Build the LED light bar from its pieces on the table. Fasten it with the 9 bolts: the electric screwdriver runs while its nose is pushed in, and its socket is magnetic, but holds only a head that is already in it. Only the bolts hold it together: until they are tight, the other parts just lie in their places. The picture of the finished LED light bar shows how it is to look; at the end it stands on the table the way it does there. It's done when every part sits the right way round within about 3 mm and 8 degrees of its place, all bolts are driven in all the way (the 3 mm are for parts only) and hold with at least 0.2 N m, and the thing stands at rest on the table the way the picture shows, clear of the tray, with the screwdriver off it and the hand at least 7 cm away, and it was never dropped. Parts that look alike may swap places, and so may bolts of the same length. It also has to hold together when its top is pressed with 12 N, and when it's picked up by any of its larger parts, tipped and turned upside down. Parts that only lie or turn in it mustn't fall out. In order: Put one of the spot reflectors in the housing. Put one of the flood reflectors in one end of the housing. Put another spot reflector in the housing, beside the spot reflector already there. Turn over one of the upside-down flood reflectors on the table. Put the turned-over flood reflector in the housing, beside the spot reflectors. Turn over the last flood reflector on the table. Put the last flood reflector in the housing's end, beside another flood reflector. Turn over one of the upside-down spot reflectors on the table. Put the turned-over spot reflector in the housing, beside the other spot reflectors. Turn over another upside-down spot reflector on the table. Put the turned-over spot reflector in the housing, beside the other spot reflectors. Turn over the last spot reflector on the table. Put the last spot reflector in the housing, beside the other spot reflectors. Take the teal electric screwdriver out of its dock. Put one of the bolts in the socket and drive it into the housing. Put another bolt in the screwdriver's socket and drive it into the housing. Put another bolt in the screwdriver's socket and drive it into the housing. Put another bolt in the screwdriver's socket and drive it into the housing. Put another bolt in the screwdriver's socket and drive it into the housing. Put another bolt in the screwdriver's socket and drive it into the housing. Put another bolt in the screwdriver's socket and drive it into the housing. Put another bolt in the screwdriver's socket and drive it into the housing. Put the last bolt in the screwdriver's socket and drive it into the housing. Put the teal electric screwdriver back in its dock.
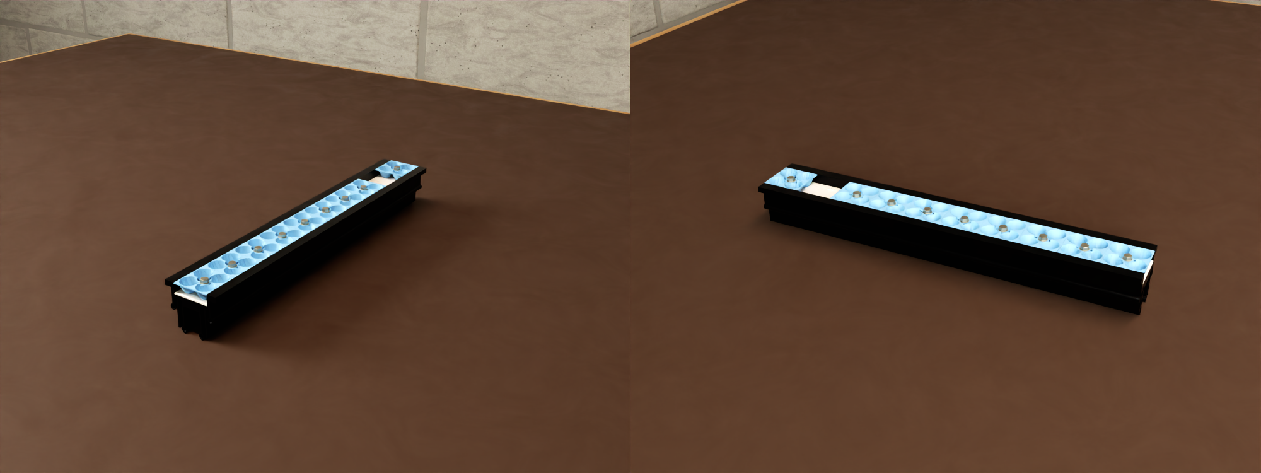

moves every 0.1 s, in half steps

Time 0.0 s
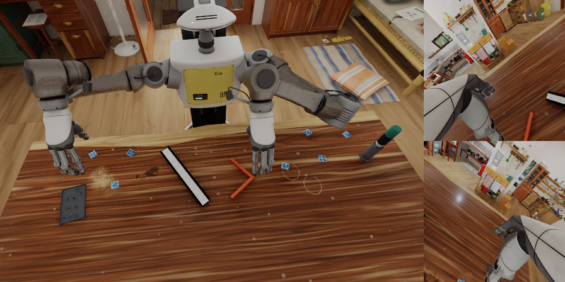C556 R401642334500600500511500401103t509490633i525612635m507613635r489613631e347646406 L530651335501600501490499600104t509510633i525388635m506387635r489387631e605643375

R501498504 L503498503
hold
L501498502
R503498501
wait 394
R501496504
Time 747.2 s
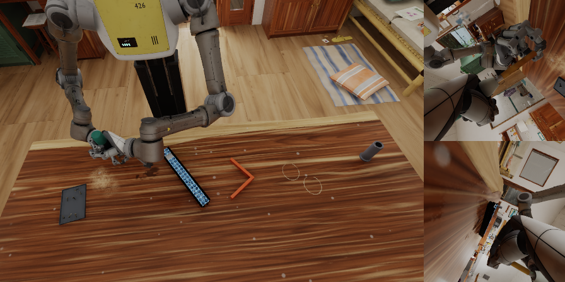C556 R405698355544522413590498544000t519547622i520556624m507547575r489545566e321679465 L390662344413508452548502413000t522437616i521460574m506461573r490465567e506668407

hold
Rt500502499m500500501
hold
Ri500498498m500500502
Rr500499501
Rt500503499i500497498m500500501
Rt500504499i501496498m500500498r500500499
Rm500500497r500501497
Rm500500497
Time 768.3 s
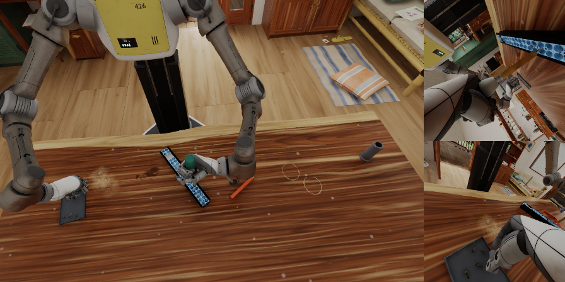C556 R362710328489599501570507571000t518540622i519562624m507547580r489543571e320645386 L467672322423503436564495423000t522437616i522460574m506461573r490465567e537662419

hold
hold
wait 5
Li500493486
hold
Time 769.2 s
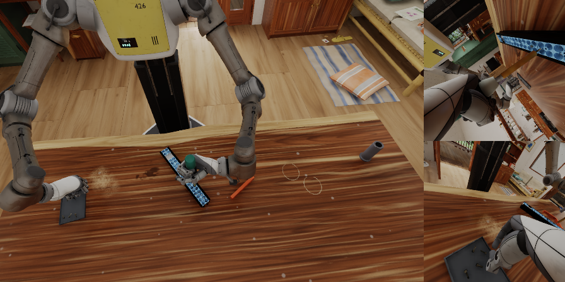C556 R362711328489599501570507571000t518540622i519562624m507547580r489543571e320645386 L467672322423503436564495423000t522437616i522460574m506461573r490465567e537662419

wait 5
Lr499491491
Lm500489491
hold
hold
hold
L497500499
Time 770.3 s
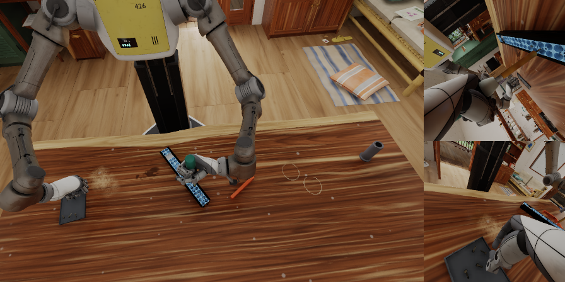C556 R362710328489599501570507571000t518540622i519562624m507547580r489543571e320645386 L467672322423503436564495423000t522437616i521460574m506461573r490465567e537662419

L496506493
L496508493
L497506497
hold
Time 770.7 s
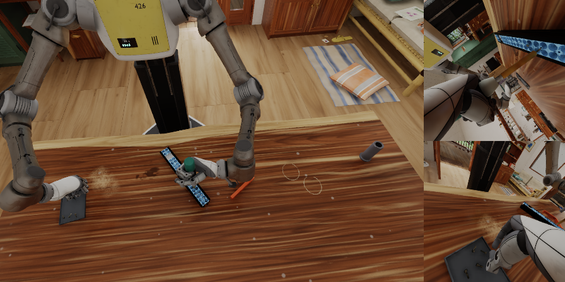C556 R362711328489599501570507571000t518540622i519562624m507547580r489543571e320645386 L466673320423503436564496423000t522437616i521460574m506461573r490465567e535662418

L501498504
L501498504
hold
L499500503
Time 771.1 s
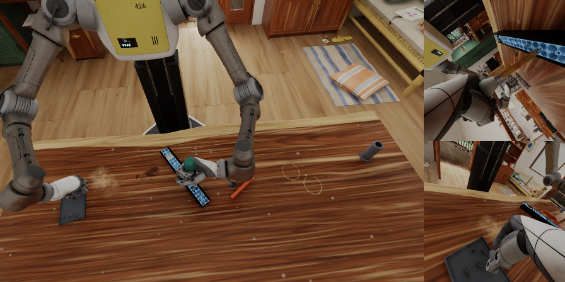C556 R362710328489599501570507571000t518540622i519562624m507547580r489543571e320645386 L466674321423503436564495423000t522437616i521460574m506461573r490465567e535662418

hold
L499500503
hold
hold
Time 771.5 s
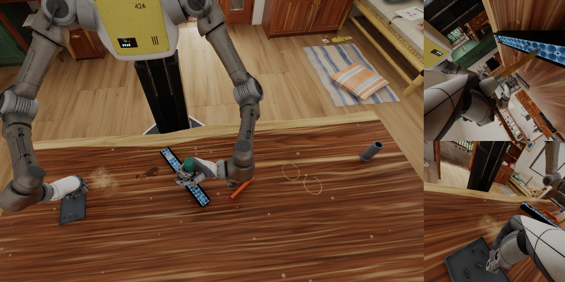C556 R362710328489599501570507571000t518540622i519562624m507547580r489543571e320645386 L466674321423503436564496423000t522437616i521460574m506461573r490465567e535662418

L501500502
hold
Lm500489490
hold
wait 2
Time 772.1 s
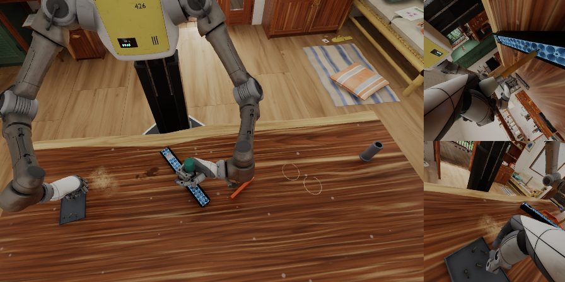C556 R362710328489599501570507571000t518540622i519562624m507547580r489543571e320645386 L466675321423503436564496423000t522437616i521460574m506461573r490465567e535662418

hold
hold
Li501493487
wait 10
Li500493487
hold
hold
Lm499489491
hold
hold
hold
hold
hold
Lm500489490
hold
hold
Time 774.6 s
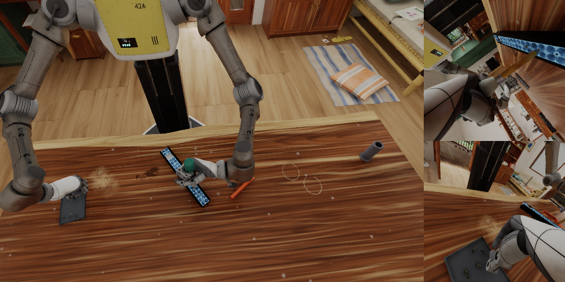C556 R362711328489599501570507571000t518540622i519562624m507547580r489543571e320645386 L466675320424503436564496423000t522437616i522460574m506461573r490465567e535662418

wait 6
Lm500489491
hold
hold
hold
hold
Li501493486
hold
Lm501489490
hold
hold
hold
hold
Lm500489490
L499500504i500493486
L498502507
L497502505m499489491
L499500503
